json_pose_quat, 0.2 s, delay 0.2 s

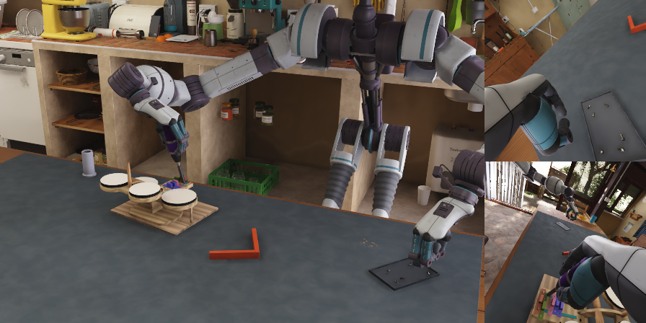R 646 -425 951, -12 17 -98, 27 95 14, 25, tips 22 36 153, 33 80 154, 9 83 153. L 781 362 830, 0 0 -100, -91 42 0, 0, tips 24 -44 134, 27 -72 136, 9 -54 93. Base. Camera 2017 472 1547, -84 -41 -37, -44 90 0
{"right": {"position": [0.646, -0.425, 0.951], "rotation": [0.071, -0.133, -0.985, -0.079], "gripper": 0.025, "thumb": [0.022, 0.036, 0.153], "index": [0.033, 0.080, 0.154], "middle": [0.009, 0.083, 0.153]}, "left": {"position": [0.781, 0.362, 0.830], "rotation": [0.001, 0.536, -0.844, 0.000], "gripper": 0.000, "thumb": [0.024, -0.044, 0.134], "index": [0.027, -0.072, 0.136], "middle": [0.009, -0.054, 0.093]}, "base": [0.000, 0.000, 0.000]}

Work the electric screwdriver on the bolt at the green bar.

{"right": {"position": [0.646, -0.426, 0.955], "rotation": [0.070, -0.115, -0.987, -0.082], "gripper": 0.010, "thumb": [0.022, 0.062, 0.144], "index": [0.032, 0.072, 0.152], "middle": [0.009, 0.067, 0.146]}}
